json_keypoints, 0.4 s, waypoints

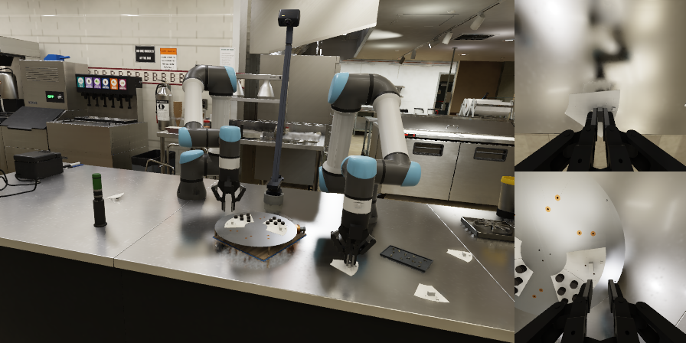R 412 -108 113, 0 0 -100, 27 -96 0, 23. L 613 334 79, 1 1 -100, -2 100 1, 7. Camera 1476 231 532, -95 -21 -25, -23 97 5
{"right": {"points": [411.7, -108.6, 232.8, 405.7, -87.3, 112.8, 417.6, -129.0, 112.7]}, "left": {"points": [611.9, 333.0, 199.1, 612.4, 347.1, 79.2, 612.9, 320.6, 79.0]}}

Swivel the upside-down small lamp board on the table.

{"right": {"points": [387.2, -195.4, 240.4, 385.4, -169.2, 120.3, 389.0, -222.1, 120.4]}, "left": {"points": [582.2, 275.2, 243.4, 583.9, 287.5, 123.5, 581.8, 263.3, 123.4]}}
